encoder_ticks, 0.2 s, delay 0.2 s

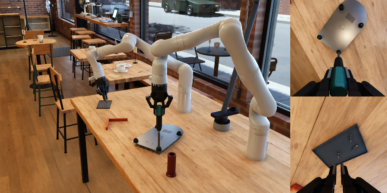R joints -25 62 35 57 -33 86 0, 513 -667 830, -15 23 -96, -84 -55 0, 10. L joints 9 32 -34 80 18 74 70, 491 91 1006, -1 0 -100, -92 39 1, 27. Camera 1146 1254 1576, -42 -84 -35, -90 44 0
1759,2754,2452,2698,1669,3021,2048,10,2147,2415,1663,2958,2253,2886,2839,27

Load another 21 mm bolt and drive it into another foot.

1759,2754,2452,2698,1669,3021,2047,10,2144,2412,1662,2966,2252,2878,2840,17
